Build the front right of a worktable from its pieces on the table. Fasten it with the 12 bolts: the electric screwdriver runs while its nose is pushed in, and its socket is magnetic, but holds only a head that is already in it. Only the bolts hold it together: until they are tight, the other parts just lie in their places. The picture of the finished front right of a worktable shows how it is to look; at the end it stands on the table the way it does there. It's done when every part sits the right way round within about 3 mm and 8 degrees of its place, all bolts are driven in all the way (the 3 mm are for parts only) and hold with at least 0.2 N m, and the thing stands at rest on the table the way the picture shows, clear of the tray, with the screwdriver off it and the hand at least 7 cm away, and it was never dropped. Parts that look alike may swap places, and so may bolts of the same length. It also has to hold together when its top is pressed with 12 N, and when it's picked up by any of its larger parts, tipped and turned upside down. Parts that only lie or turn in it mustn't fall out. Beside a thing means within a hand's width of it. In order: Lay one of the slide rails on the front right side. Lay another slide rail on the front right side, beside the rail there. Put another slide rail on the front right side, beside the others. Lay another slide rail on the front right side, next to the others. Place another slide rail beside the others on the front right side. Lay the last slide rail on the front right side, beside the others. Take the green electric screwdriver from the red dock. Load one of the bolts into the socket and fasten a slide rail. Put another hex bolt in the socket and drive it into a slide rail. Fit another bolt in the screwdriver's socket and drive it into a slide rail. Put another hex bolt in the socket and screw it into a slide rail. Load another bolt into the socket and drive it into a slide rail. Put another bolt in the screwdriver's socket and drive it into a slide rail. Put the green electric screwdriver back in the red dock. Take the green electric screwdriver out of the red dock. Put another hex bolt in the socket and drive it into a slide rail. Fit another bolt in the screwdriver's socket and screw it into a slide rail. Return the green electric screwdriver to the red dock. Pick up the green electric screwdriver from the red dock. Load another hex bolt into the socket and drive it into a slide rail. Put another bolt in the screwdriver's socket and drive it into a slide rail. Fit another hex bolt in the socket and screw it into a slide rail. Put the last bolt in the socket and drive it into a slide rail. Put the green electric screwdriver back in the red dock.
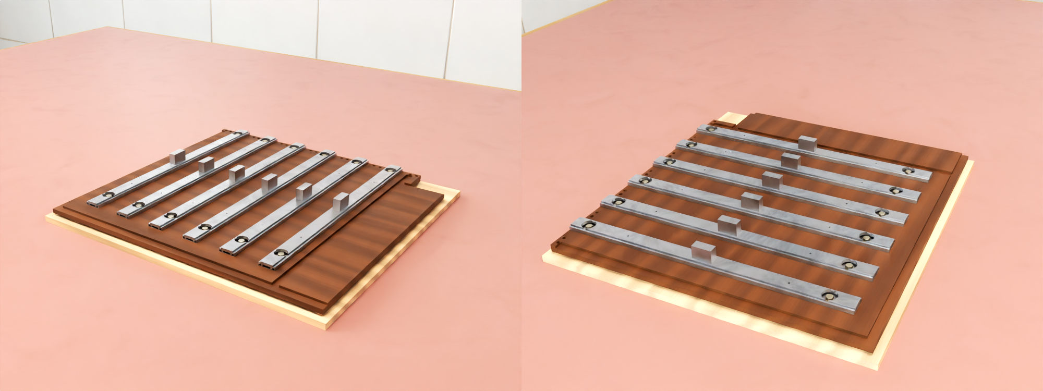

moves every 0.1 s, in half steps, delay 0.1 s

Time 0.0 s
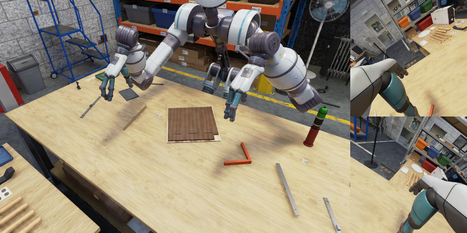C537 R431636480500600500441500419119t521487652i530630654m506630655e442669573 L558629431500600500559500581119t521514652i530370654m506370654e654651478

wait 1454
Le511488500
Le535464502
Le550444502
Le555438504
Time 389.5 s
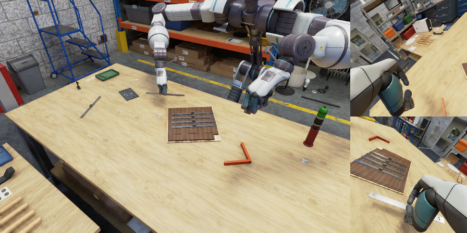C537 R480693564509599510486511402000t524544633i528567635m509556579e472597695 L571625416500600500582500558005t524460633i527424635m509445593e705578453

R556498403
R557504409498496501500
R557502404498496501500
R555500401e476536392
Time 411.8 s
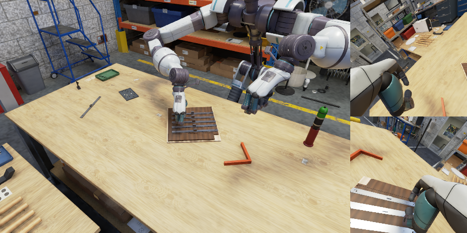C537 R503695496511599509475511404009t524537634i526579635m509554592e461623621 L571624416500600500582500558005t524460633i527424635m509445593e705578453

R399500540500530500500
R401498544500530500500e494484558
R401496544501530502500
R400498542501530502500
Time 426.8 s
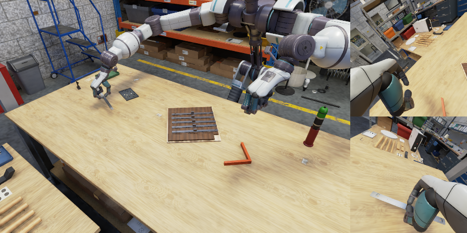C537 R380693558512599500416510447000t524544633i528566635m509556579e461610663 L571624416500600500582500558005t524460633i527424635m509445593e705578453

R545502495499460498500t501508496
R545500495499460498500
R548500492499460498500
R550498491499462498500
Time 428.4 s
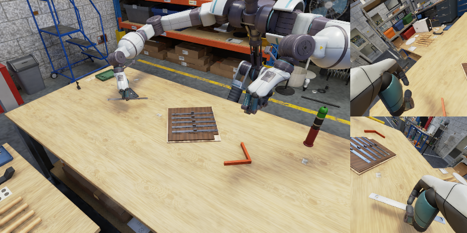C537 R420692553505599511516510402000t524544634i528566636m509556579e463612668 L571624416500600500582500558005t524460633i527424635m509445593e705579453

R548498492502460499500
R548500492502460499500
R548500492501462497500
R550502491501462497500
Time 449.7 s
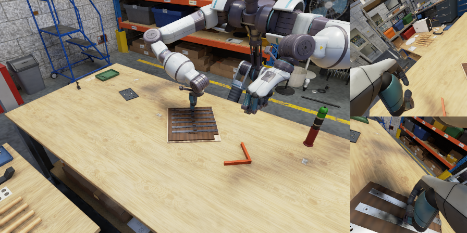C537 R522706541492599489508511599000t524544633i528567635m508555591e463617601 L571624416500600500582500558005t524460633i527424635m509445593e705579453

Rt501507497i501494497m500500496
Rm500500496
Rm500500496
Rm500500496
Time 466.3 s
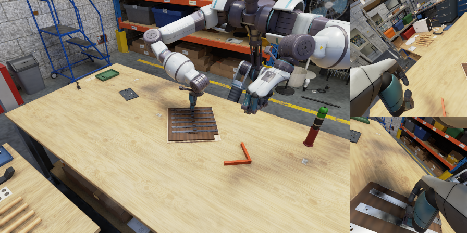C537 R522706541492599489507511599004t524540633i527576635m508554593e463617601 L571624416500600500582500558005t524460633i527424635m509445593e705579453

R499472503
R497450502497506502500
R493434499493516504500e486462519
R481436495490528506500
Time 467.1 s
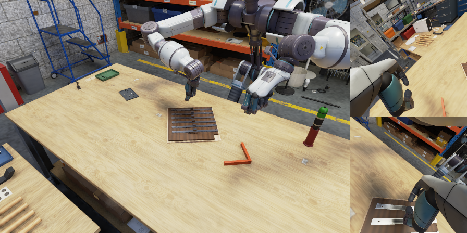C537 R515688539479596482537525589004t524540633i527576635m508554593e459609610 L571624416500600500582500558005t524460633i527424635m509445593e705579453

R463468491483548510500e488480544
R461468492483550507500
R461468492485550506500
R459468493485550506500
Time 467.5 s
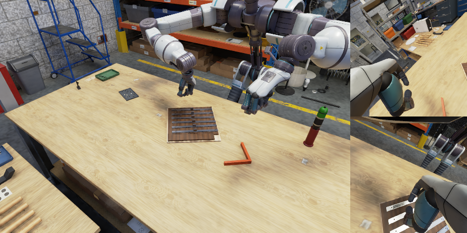C537 R506681537465592481564538566004t524540633i527576635m508554593e457605619 L571624416500600500582500558005t524460633i527424635m509445593e705579453

R459468493485550506500
R459468496485550506500e495480544
R458468498487550505500
R457468501488552502500
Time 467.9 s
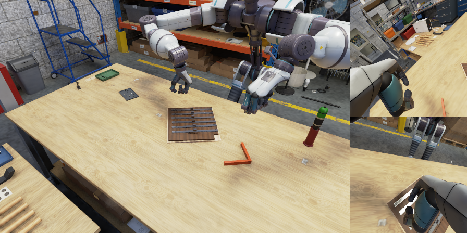C537 R497674536455588487582547534004t524540633i527576635m508554593e455602628 L571624416500600500582500558005t524460633i527424635m509445593e705579453

R458470503487552501500
R456470504488550502500
R455468505488550502500
R453468506488552500500e502482549
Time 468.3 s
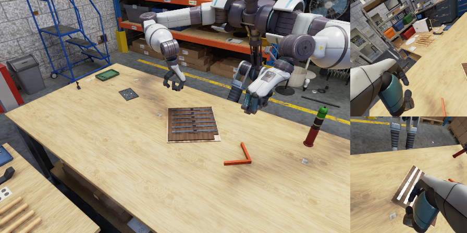C537 R487667537451587498587549496004t524540633i527576635m508554593e455599638 L571624416500600500582500558005t524460633i527424635m509445593e705579453

R453466506487552498500
R453466506487550498500
R453468506487550498500
R452464504487550498500
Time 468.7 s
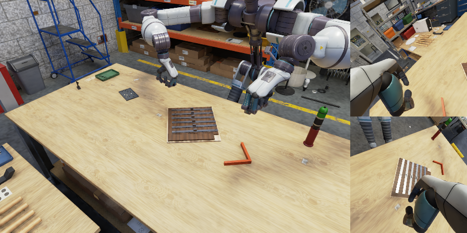C537 R477660539453588509579546459004t524540633i527576635m508554593e456596648 L571625416500600500582500558005t524460633i527424635m509445593e705578453

R454464507487552498500
R455466509486552496500e505482543
R454466512486550496500
R453464510486550496500
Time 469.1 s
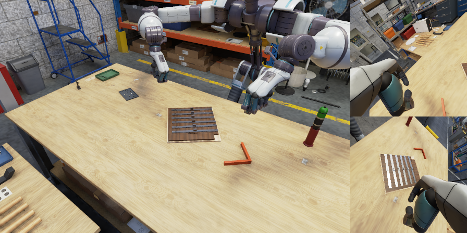C537 R467652541461590518558539428004t524540633i527576635m508554593e457594657 L571625416500600500582500558005t524460633i527424635m509445593e705579453

R453462510485550494500
R451464511485550494500
R449466515485550494500
R449464515484550493500
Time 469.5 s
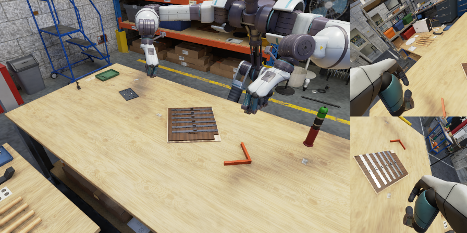C537 R457644543473594521528529408004t524540633i527576635m508554593e459591666 L571624416500600500582500558005t524460633i527424635m509445593e705579453

R450462517484550493500e513484543
R451462518483548494500
R449462519483548494500
R451462523482550492500
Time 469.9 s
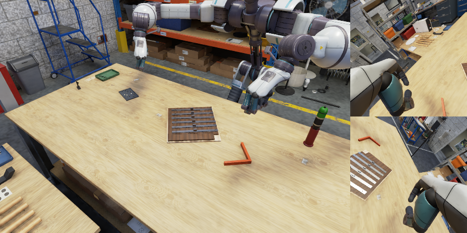C537 R447636547486597517493516402004t524540633i527576635m508554593e461589674 L571624416500600500582500558005t524460633i527424635m509445593e705579453

R453460522480550493500
R454458524480546493500
R454460524483544494500
R460466518485538494500
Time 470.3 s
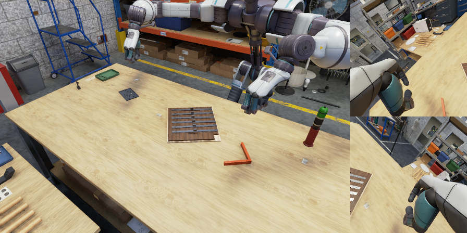C537 R437628551497600506459505409004t524540633i527576635m508554593e465587683 L571624416500600500582500558005t524460633i527424635m509445593e705579453

R473478513489528497500
R485490506493516499500
R494496501
hold
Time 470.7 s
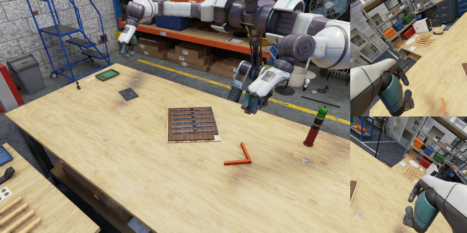C537 R432624553500600499443500417004t524540633i527576635m508554593e467587687 L571624416500600500582500558005t524460633i527424635m509445593e705579453

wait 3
L500498500
R501486497 L500476500497500502500e503510501
R501462497498500501500e501506493 L498426497492500507500
R500444500 L497392495491500509500e496496505
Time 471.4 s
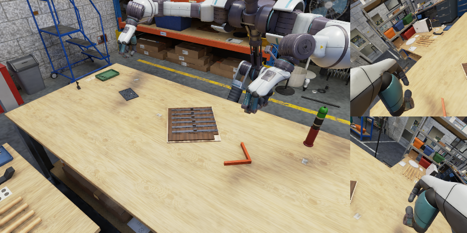C537 R432623553500600499444499417004t524540633i527576635m508554593e467587687 L571622416499600499582501558005t524460633i527424635m509445593e705579453

R499440503e509498488 L495388496493500508500
R502460503e511516483 L499446498500498500500e480526502
R500484500e511534478 L501504497504498495500e476550502
R496516497505500497500e510550476 L503578501512500489500e474582503
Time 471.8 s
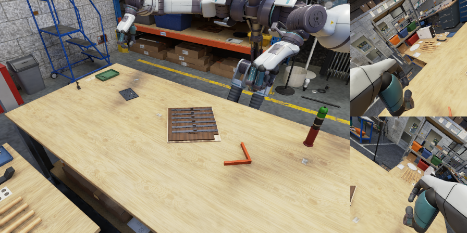C537 R433608553498600497444497417004t524540633i527576635m508554593e468584685 L570599416494600494581509557005t524460633i527424635m509445593e705574454

R496536497e506552478 L505620502515500485500e474598503
hold
R498496497
R502494499500500500500
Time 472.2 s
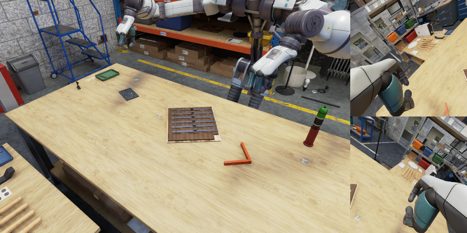C537 R432612553500600500444500417004t524540633i527576635m508554593e469592682 L570609416499600499582502558005t524460633i527424635m509445593e702584455

hold
L500498504500500500500
L498502501 B499499501
B495495510
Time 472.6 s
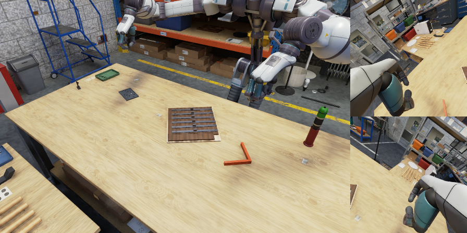C537 R432611553500600500444500417004t524540633i527576635m508554593e469592682 L571611417500600500582500558005t524460633i527424635m509445593e701586455

B488487525
B481478541
B476472553
B473469559
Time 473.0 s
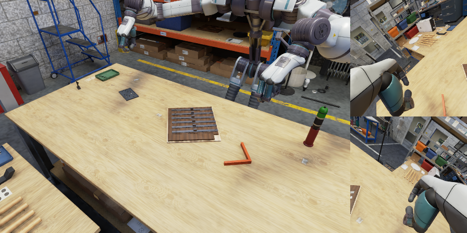C537 R436612546500600500449500414004t524540633i527576635m508554593e464592678 L583612419500600501578500563005t524460633i527424635m509445593e711586467

B472468559
B475471553
B480477543
B487485528
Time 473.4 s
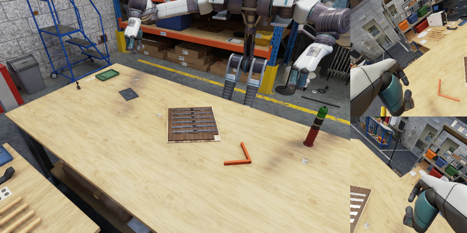C537 R447611534500600500465500406004t524540633i527576635m508554593e452592667 L615611434500600500566501576005t524460633i527424635m509445593e732586502

B495494512
hold
hold
hold
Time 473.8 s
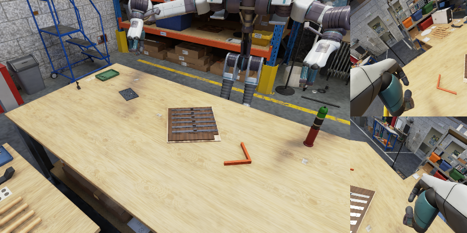C537 R450611530500600500470500405004t524540633i527576635m508554593e449592663 L623611439500600499562501579005t524460633i527424635m509445593e737586513

hold
hold
hold
hold
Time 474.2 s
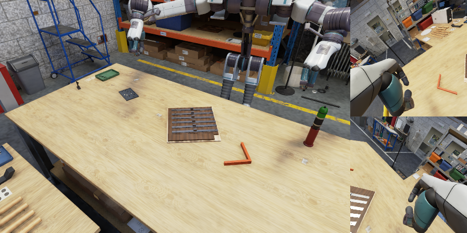C537 R450611530500600500470500405004t524540633i527576635m508554593e449592663 L623611438500600500562500579005t524460633i527424635m509445593e737586512

hold
hold
hold
hold
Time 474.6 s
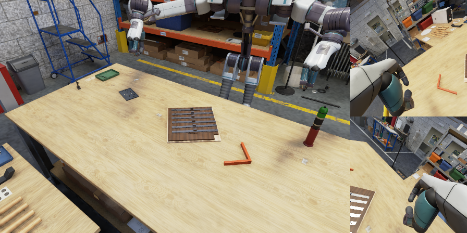C537 R450611529500600500470500405004t524540633i527576635m508554593e449592663 L623612438500600500562500579005t524460633i527424635m509445593e737586512

hold
hold
hold
hold
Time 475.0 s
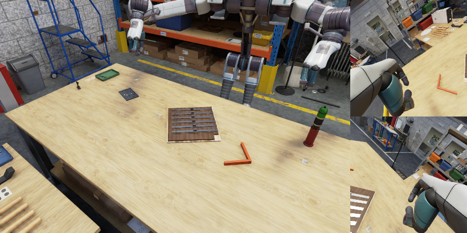C537 R450611530500600500470500405004t524540633i527576635m508554593e449592663 L623611438500600500562500579005t524460633i527424635m509445593e737586512

hold
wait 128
Lt509494503i500496500m499499504
Lt538479501i502490498m498494515
Lt556460490i503481497m498475534
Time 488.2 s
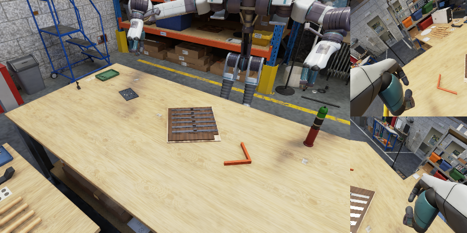C537 R450611530500600500470500405004t524540633i527576635m508554593e449592663 L623611438500600500562500579004t529457635i527422635m508445595e737586512

Lt551444473i504484496m499456538
Lt524441463i504491496
Lt507460470i504493497m500477510
Lt495479485m500488503
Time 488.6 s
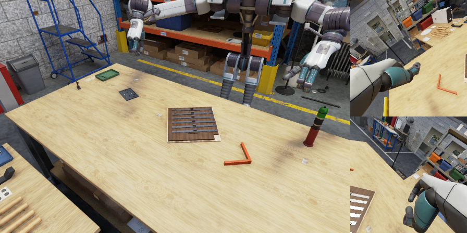C537 R450611530500600500470500405004t524540633i527576635m508554593e449592663 L623611438500600500562500579000t589396607i531405630m507403636e737586512

Lt495493496
Lt495498502i500498500
Lt498499500
hold
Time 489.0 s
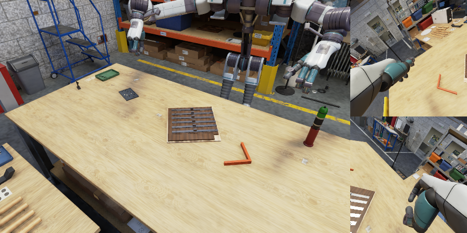C537 R450611530500600500470500405004t524540633i527576635m508554593e449592663 L623611438500600500562500579000t583383599i533400629m507395638e737586512

hold
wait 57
L505500497495500495500
L513502493487502488500
L524504489479504478500
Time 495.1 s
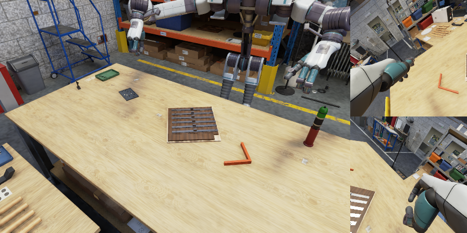C537 R450611530500600500470500405004t524540633i527576635m508554593e449592663 L624611438502600497562501579000t583383598i533399629m507395638e737586512

L533508484471506470500
L537510482466506465500
L539510481463506463500
L539508481463508461500
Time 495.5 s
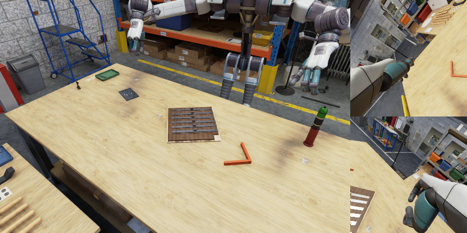C537 R450611530500600500470500405004t524540633i527576635m508554593e449592663 L632613433523594475565504576000t583383598i533399629m507395638e738585513

L539508483465508461500
L536506486464508459500
L532504487466508458500
L530502489468508458500
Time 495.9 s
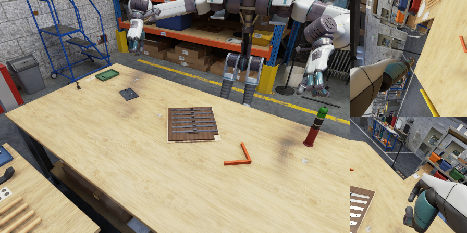C537 R450611530500600500470500405004t524540633i527576635m508554593e449592663 L641613428546574451571503571000t583383598i533399629m507395638e740586515

L531498491470508456500
L532498495470508456500e508498507
L530498497472508455500
L529498500472508455500
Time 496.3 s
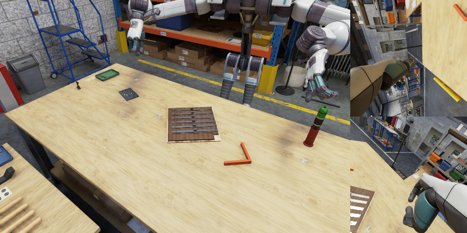C537 R450611530500600500470500405004t524540633i527576635m508554593e449592663 L648612426561543434575495566000t583383598i533399629m507395638e741586517

L527498500474508455500
L527498502475508452500
L525494503475508452500
L523494503475508452500
